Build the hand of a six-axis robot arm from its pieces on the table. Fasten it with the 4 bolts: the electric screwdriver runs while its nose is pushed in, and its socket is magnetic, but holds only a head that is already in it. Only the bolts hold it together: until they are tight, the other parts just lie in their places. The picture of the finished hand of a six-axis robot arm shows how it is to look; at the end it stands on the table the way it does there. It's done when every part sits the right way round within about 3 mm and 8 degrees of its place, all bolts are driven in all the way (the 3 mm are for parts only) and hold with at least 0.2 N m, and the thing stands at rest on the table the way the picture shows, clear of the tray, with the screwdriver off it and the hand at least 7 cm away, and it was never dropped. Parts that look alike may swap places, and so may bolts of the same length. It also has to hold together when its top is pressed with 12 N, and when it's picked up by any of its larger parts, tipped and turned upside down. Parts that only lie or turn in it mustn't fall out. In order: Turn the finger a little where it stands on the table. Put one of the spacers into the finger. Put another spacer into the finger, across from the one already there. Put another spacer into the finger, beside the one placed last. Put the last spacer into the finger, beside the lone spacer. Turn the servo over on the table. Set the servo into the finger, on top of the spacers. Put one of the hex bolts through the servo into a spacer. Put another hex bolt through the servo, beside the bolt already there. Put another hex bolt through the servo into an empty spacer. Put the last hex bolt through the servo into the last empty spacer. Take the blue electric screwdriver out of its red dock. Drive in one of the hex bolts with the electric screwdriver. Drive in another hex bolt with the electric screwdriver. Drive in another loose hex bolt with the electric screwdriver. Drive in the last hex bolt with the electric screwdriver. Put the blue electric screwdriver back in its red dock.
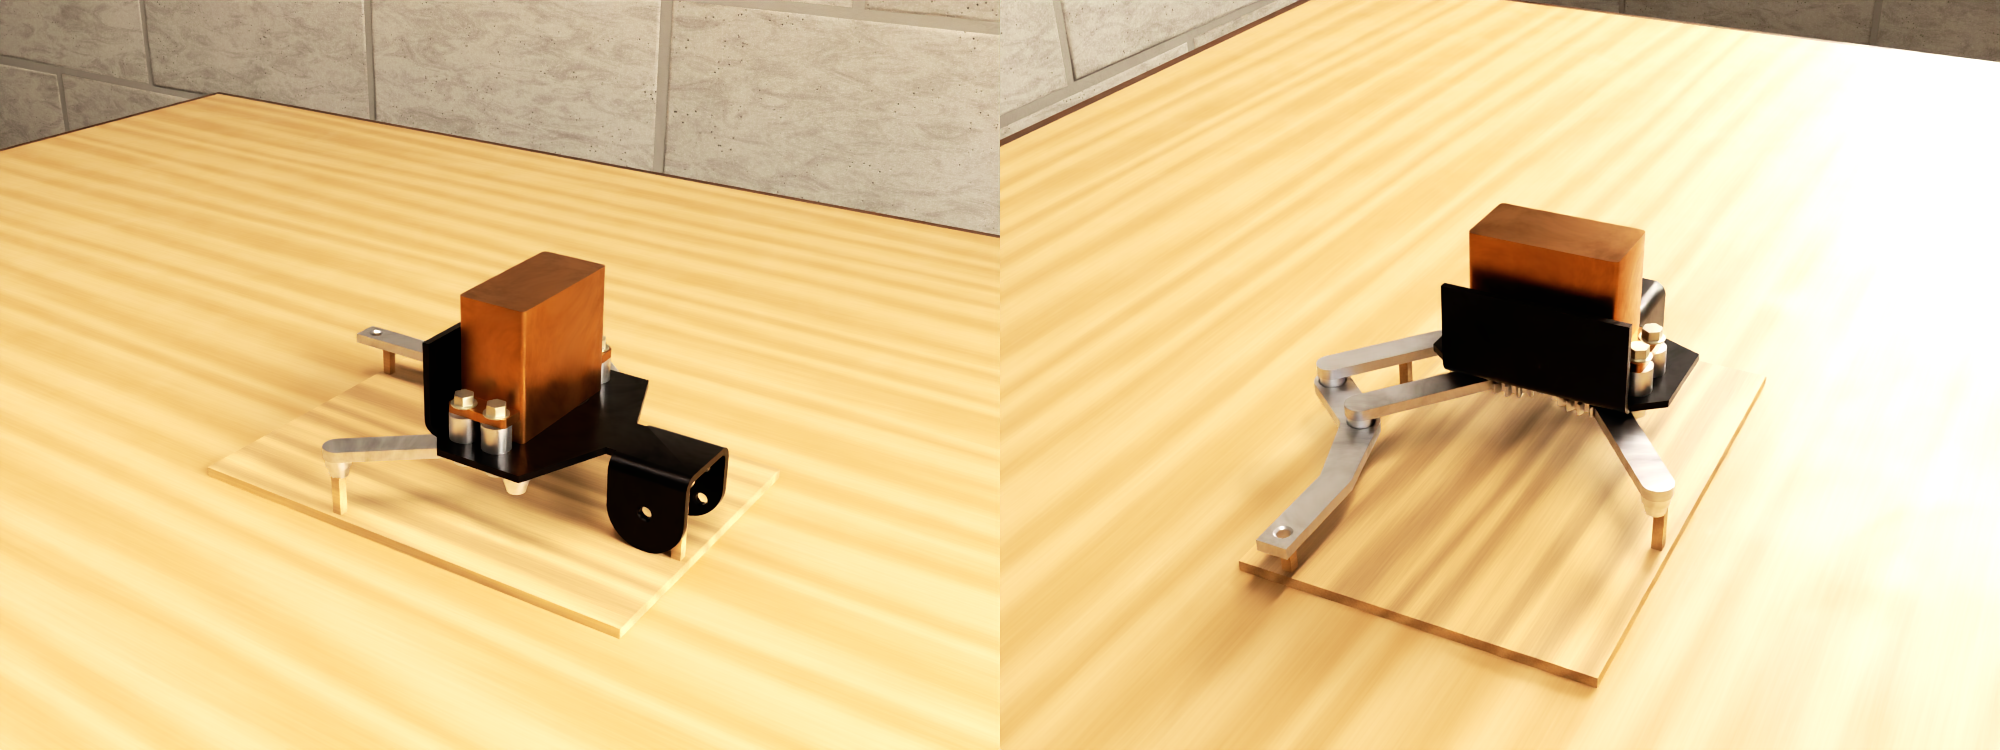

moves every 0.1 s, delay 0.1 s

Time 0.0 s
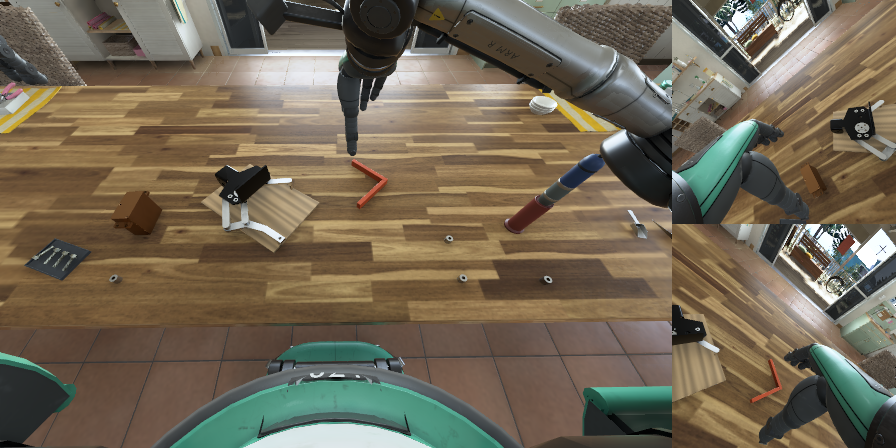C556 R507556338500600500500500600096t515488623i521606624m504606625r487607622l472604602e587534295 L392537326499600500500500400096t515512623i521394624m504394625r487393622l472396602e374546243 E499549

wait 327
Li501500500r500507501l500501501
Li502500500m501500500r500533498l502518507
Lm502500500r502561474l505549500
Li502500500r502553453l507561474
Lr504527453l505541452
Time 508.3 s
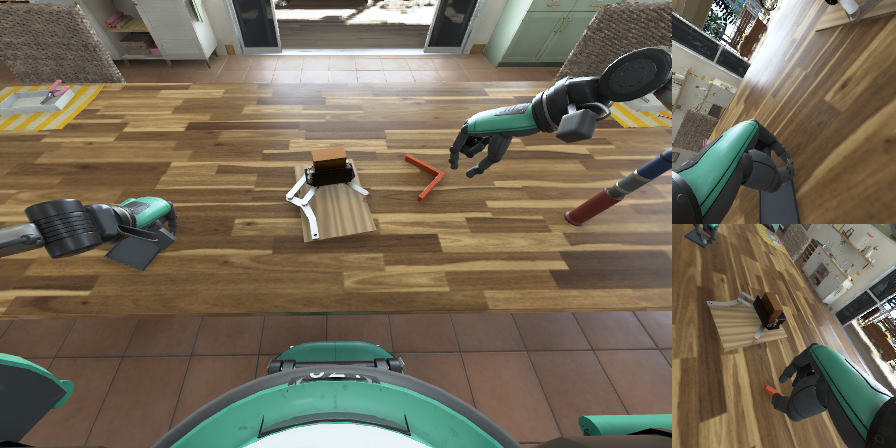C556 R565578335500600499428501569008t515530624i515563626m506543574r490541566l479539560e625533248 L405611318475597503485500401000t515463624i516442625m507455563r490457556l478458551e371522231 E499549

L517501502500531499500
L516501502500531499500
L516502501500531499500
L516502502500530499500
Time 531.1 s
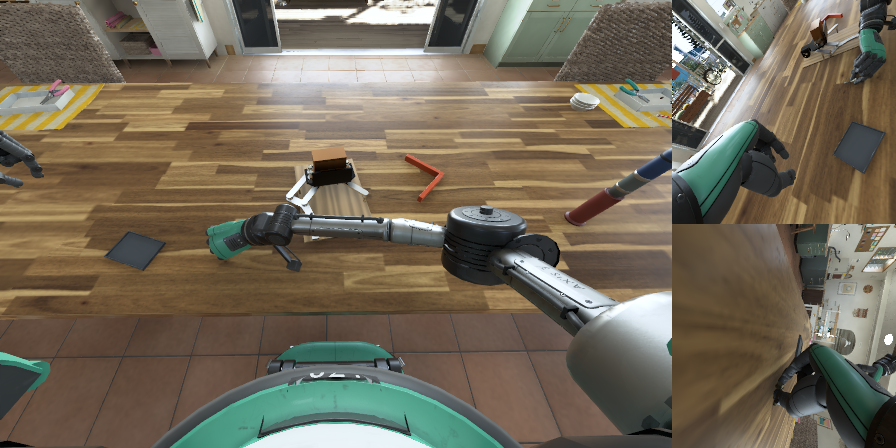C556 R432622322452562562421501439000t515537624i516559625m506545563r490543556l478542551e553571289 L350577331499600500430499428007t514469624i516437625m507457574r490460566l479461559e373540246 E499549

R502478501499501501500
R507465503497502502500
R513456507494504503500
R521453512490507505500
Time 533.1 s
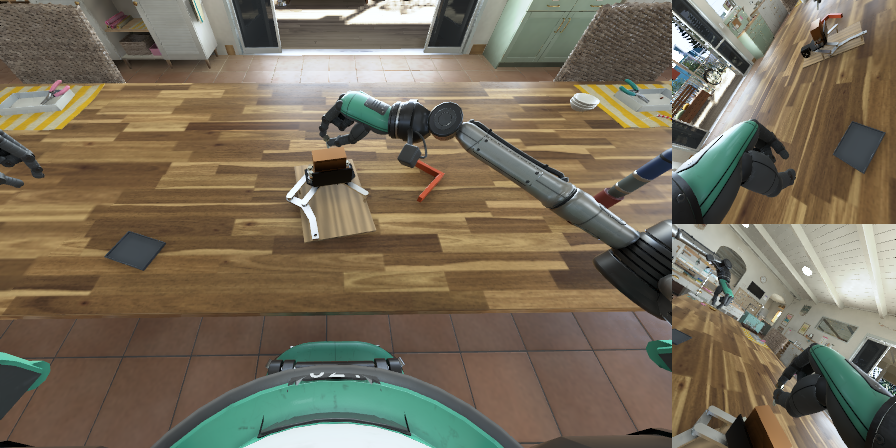C556 R499574354439576525436435540000t515537624i516559625m506545563r490543556l478542551e601563275 L350578331499600500430499428007t514469624i516437625m507457574r490460566l479461559e373540246 E499549

R543524523480514511500e508505486
R539528521482513510500
R530529517485511509500
R512531510490507506500
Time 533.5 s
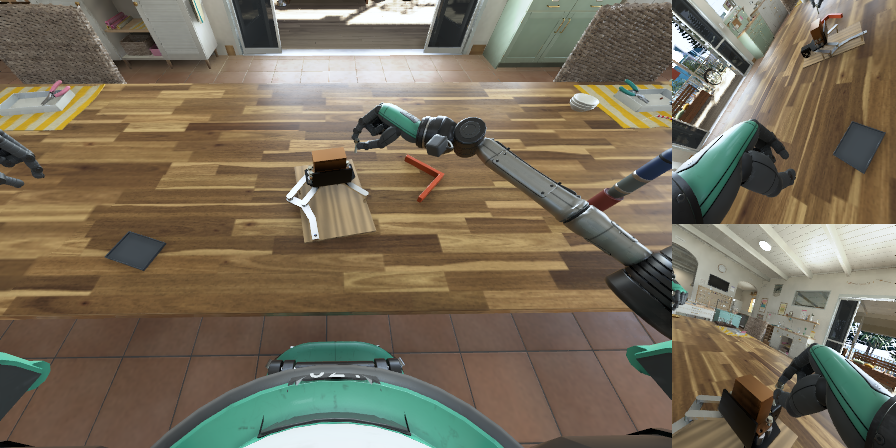C556 R516583363431571517456441568000t515537624i516559625m506545563r490543556l478542551e604566269 L350578331499600500430499428007t514469624i516437625m507457574r490460566l479461559e373540246 E499549

R497528504495504503500
R489524500
R489517498
R493509499
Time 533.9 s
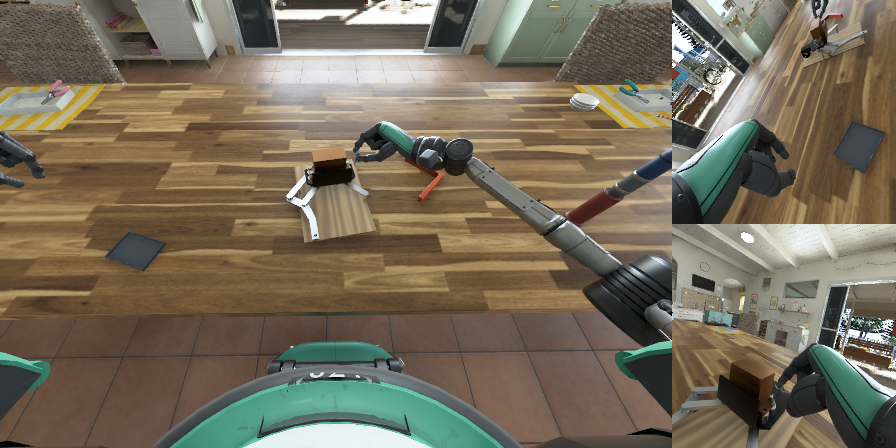C556 R515594365429569516462444574000t515537624i516559625m506545563r490543556l478542551e601571267 L350578331499600500430499428007t514469624i516437625m507457574r490460566l479461559e373540246 E499549

hold
hold
hold
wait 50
R499500499500500499500
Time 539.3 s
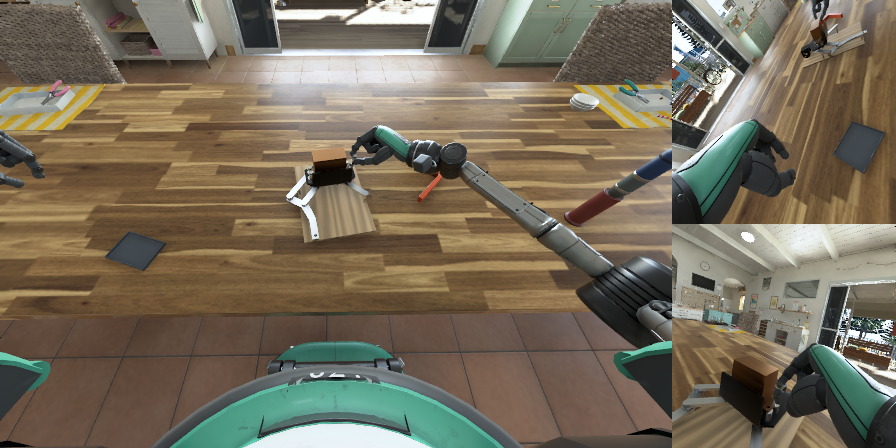C556 R514596365429569516462444574000t515537624i516559625m506545563r490543556l478542551e599573267 L350578331499600500430499428007t514469624i516437625m507457574r490460566l479461559e373540246 E499549

R494502498500501497500e504492505
R491503498501501496500
R493504499501500497500t500507497
R496504499500500498500
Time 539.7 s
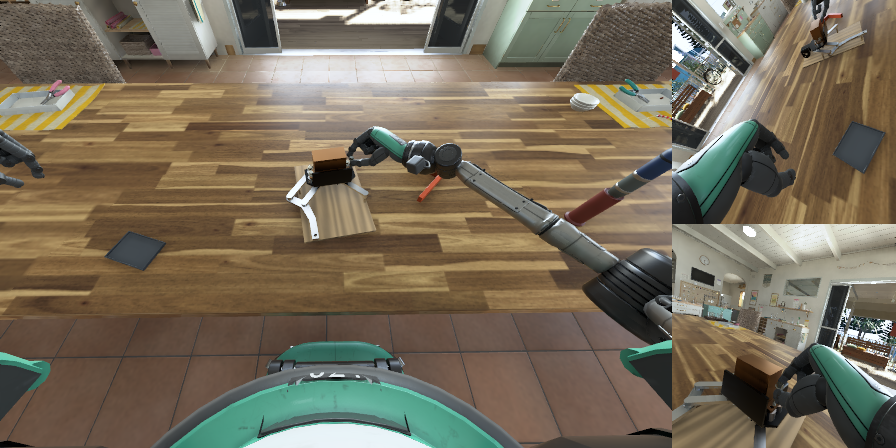C556 R512596364432571517461445574000t515537624i516559625m506545563r490543556l478542551e600570269 L350578331499600500430499428007t514469624i516437625m507457574r490460566l479461559e373540246 E499549

R498502499500500499500
R500500500
hold
hold
